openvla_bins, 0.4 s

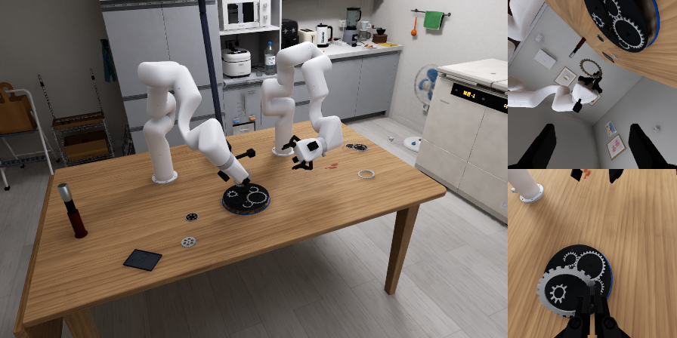R -40 42 1361, 44 48 76, 55 53 -65, 5. L 156 -51 1443, -84 32 -43, 44 88 -20, 89. Camera 902, -3 -86 -52

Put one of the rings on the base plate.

123 144 146 84 93 148 1 160 123 138 67 172 63 255
